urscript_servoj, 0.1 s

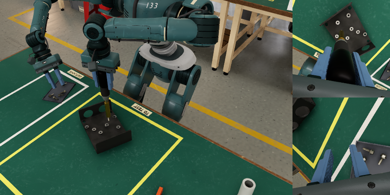R joints 87 69 -106 109 -70 49 -11, 427 -224 95, 9 54 -84, 65 -67 -36, 30. L joints 116 31 -104 94 -67 88 -100, 461 118 278, -2 -1 -100, 33 -94 1, 36. Torso joints 354. Base. Camera 961 697 867, -59 -47 -65, -62 79 -1
servoj([1.5244, 1.2010, -1.8421, 1.8991, -1.2199, 0.8603, -0.1943]) # right
rq_move(185) # right
servoj([2.0315, 0.5412, -1.8210, 1.6474, -1.1614, 1.5386, -1.7513]) # left
rq_move(172) # left
set_torso([0.354])
set_base([0.000, 0.000, 0.0000])

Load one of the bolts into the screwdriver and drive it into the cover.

servoj([1.6149, 1.2002, -1.9059, 1.9787, -1.4957, 0.9368, 0.2513]) # right
servoj([1.9930, 0.5807, -1.8433, 1.6762, -1.2059, 1.5070, -1.7670]) # left
rq_move(255) # left
set_base([0.000, 0.000, 0.0001])
